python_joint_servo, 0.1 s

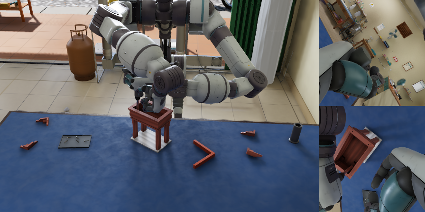R joints 132 5 -118 56 117 -115 -17, 733 -61 1088, -55 -79 -28, 1 33 -94, 2, tips 24 42 133, 27 75 135, 9 54 93. L joints 75 36 -60 113 132 -32 24, 546 -148 1102, -66 -75 5, -75 66 -1, 0, tips 48 -77 127, 30 -52 81, 7 -50 81. Torso joints 436. Base. Camera 1868 103 1803, -83 -6 -55, -7 100 0
right.servo_j([2.295, 0.082, -2.052, 0.979, 2.043, -2.010, -0.292])
right.gripper.move(0.002)
right.move_thumb(0.024, 0.042, 0.133)
right.move_index(0.027, 0.075, 0.135)
right.move_middle(0.009, 0.054, 0.093)
left.servo_j([1.316, 0.633, -1.040, 1.970, 2.311, -0.553, 0.414])
left.gripper.move(0.000)
left.move_thumb(0.048, -0.077, 0.127)
left.move_index(0.030, -0.052, 0.081)
left.move_middle(0.007, -0.050, 0.081)
torso.move(0.436)
base.move(0.000, 0.000, 0.000)

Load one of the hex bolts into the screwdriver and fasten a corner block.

right.servo_j([2.296, 0.082, -2.052, 0.980, 2.043, -2.009, -0.291])
right.move_thumb(0.025, 0.043, 0.133)
right.move_index(0.027, 0.074, 0.135)
right.move_middle(0.009, 0.054, 0.092)
left.servo_j([1.320, 0.635, -1.044, 1.970, 2.305, -0.554, 0.416])
left.move_thumb(0.046, -0.079, 0.126)
left.move_index(0.030, -0.058, 0.072)
left.move_middle(0.007, -0.054, 0.075)
